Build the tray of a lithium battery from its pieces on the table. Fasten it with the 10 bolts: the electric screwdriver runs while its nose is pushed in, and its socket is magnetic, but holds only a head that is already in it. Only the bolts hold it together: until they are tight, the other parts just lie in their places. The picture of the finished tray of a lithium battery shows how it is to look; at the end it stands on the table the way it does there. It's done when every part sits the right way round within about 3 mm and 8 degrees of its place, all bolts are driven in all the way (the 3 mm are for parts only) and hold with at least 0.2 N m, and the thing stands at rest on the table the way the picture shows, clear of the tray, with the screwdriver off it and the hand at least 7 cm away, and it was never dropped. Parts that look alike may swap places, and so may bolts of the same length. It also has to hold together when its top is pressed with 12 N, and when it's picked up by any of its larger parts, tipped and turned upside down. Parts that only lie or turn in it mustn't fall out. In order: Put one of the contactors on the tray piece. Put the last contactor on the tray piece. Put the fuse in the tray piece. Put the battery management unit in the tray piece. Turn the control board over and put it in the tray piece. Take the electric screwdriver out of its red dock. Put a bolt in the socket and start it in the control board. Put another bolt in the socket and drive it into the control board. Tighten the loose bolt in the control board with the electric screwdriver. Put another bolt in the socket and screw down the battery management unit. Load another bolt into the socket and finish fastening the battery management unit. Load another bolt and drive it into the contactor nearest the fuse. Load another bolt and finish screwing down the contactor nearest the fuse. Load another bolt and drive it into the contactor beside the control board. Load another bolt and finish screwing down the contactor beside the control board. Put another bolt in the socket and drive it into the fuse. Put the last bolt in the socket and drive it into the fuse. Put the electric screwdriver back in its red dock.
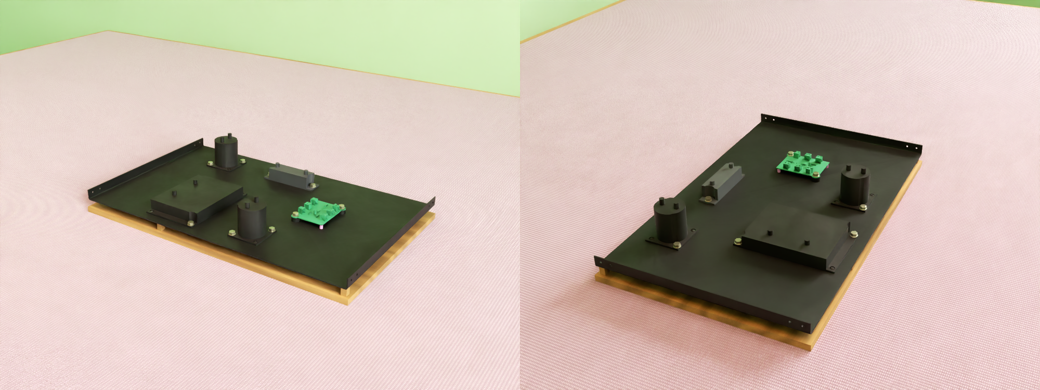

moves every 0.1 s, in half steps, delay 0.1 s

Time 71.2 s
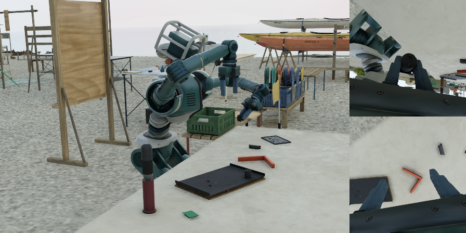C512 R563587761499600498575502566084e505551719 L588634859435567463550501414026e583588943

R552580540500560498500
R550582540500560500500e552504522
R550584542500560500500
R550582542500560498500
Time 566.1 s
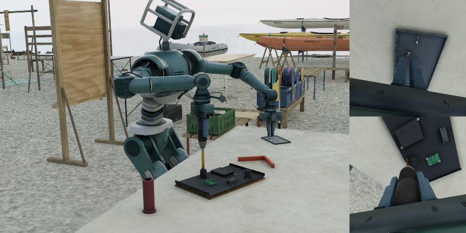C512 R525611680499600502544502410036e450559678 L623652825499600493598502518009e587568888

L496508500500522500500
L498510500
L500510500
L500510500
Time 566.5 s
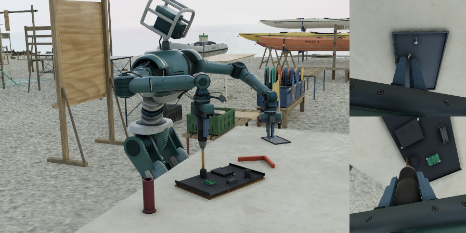C512 R525611680499600502544502410036e450559678 L623654825498600493600502506009e587568888

L500508500
L500508500
L500506500
L500504502
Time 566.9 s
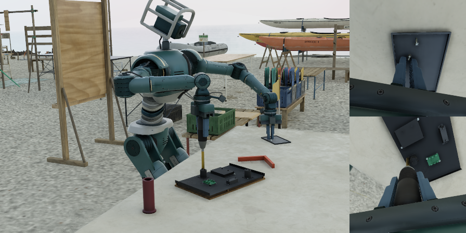C512 R525611680499600502544502410036e450559678 L622656825498600493600502506009e587569887

L500502502
L500502502500500500491
hold
hold
hold
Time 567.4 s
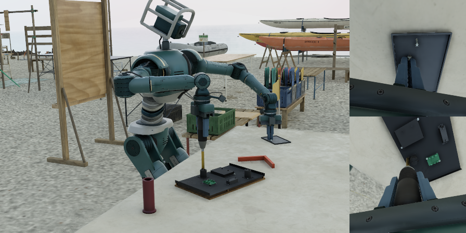C512 R525611680499600502544502410036e450559678 L622656825498600493600502506003e587569887

hold
hold
hold
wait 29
R500498496
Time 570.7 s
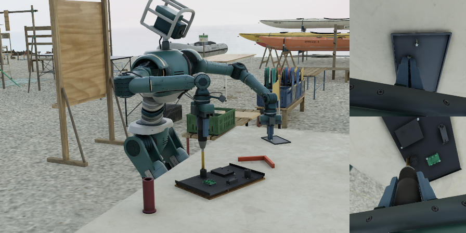C512 R525611680499600502544502410036e450559678 L622656825498600493600502506002e587569887

R503502494
R503504494
R500504498
hold
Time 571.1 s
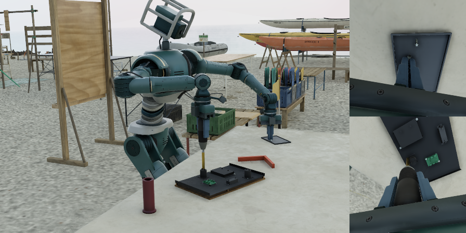C512 R526612678499600502544502410036e450559678 L622656825498600493600502506002e587569887

R500500500
R500502500
R500504502
R500502502
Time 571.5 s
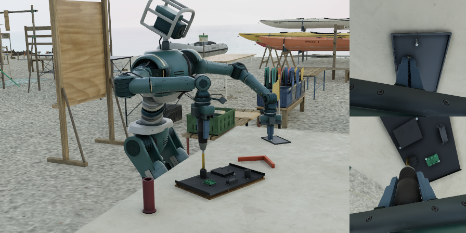C512 R526613678499600502544502410036e450559678 L622656825498600493600502506002e587569887

R500502500
hold
hold
hold
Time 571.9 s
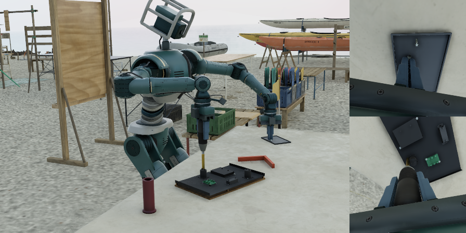C512 R526613678499600502544502410036e450559678 L622656825498600493600502506002e587569887

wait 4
R500500502
R500506502
R500510500
R500510500
R500510500
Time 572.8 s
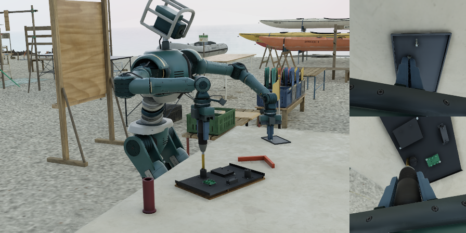C512 R526614679499600502544502410036e450559678 L622656826498600493600502506002e587569887

hold
hold
R500508500
hold
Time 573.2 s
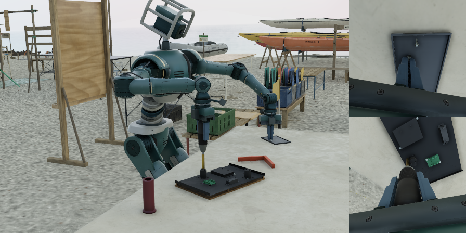C512 R526614679499600501544502410036e450560678 L622656826498600493600502506002e587569887

hold
R500508500
hold
hold
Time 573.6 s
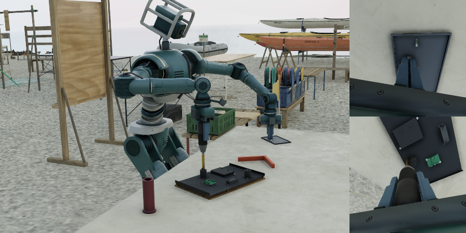C512 R526615679499600501544502410036e450560678 L622656826498600493600502506002e587569887

R500508500
hold
hold
R500508500
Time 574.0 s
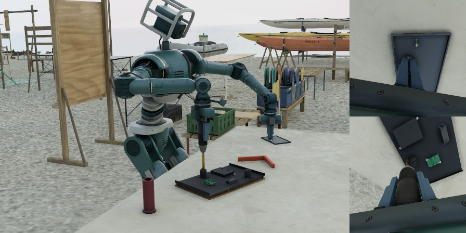C512 R526615679499600501544502410036e450560678 L622656826498600493600502506002e587569887

hold
R500508500
hold
R500508500
